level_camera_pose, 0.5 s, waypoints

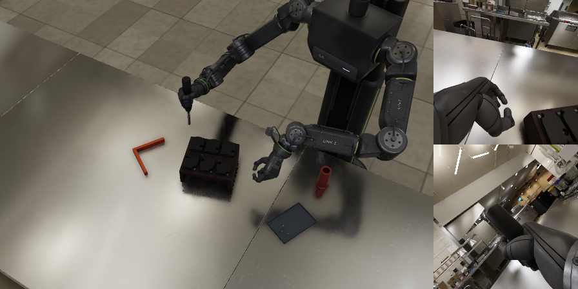R -100 1037 1056, 9 -8 -99, -99 -14 -7, 0, tips 30 55 85, 16 30 59, 5 29 59, -7 25 56, -18 25 53. L 119 1191 882, -67 71 23, 6 -25 96, 2, tips 14 -29 90, 15 -50 92, 6 -37 62, -8 -34 55, -18 -33 50. Base. Camera 1326, 0 76 65, 100 0 0
R475759514509492401401486493000t500500500i500500500m500500500r500500500l500500500 L530798470433571523506475596002t500500500i500500500m500500500r500500500l500500500 B500500500

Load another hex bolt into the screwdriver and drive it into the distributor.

R475759514509493401401486492000t499503498i501508487m500509489r499512488l499509484 L549815449469595501461487591001t500499500
